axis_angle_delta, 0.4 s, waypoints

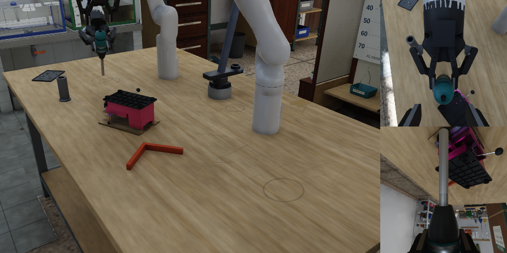R 459 -100 260, 23 84 -50, -97 26 0, 36. L 471 -53 364, -9 -36 -93, -97 25 0, 56. Camera 906 1118 586, -50 -74 -46, -83 56 0

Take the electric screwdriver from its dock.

right position: 0.0 0.0 0.1; rotation: 0.71 -0.19 -0.67 0.2; gripper: 2.6
left position: -0.1 -0.3 -0.7
